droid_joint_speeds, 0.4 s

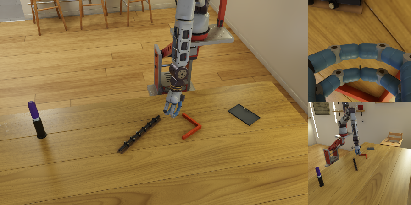R joints 28 56 113 54 -3 140, 680 -264 50, 18 -15 -97, -71 66 -23, 0, tips 18 -6 130, 18 4 130, -18 7 131, -18 -6 131. Torso joints 531. Base. Camera 1802 -615 1125, -75 17 -64, 22 98 1

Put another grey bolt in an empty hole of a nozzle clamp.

[0.21, 0.04, -0.16, -0.20, 0.28, 0.32, 1.00, 0.000, 0.000, 0.000, 0.000, 0.000, 0.000, 0.000, 0.000, 0.000, 0.000, 0.000, 0.000, 0.000, 0.000, 0.000, 0.000]
